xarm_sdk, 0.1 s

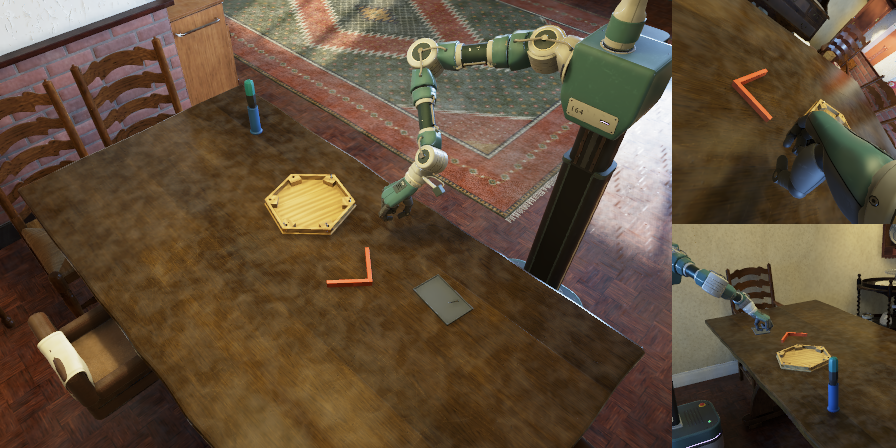R 483 -298 847, 0 0 -100, 90 -44 0, 6, tips 17 32 106, 18 62 108, 7 44 74, -10 40 66, -22 40 59. Base. Camera 1360 421 2011, -46 -52 -72, -73 68 -2
arm.set_servo_cartesian([482.8, -297.9, 846.6, -179.9, 0.0, 63.7])
arm.set_gripper_position(51)
arm.move_thumb(17.4, 32.1, 106.5)
arm.move_index(17.8, 62.0, 108.2)
arm.move_middle(6.7, 43.7, 74.1)
arm.move_ring(-10.4, 39.9, 66.0)
arm.move_little(-21.7, 39.6, 59.3)
base.move(0.0, 0.0, 0.0)

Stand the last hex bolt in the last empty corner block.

arm.set_servo_cartesian([488.9, -293.1, 847.0, -179.8, 0.0, 62.7])
arm.set_gripper_position(52)
arm.move_thumb(17.5, 32.0, 106.5)
arm.move_index(17.5, 61.9, 108.1)
arm.move_middle(6.7, 43.8, 74.3)
arm.move_ring(-10.4, 39.8, 65.9)
arm.move_little(-21.6, 39.6, 59.4)
base.move(0.0, -0.1, 0.0)
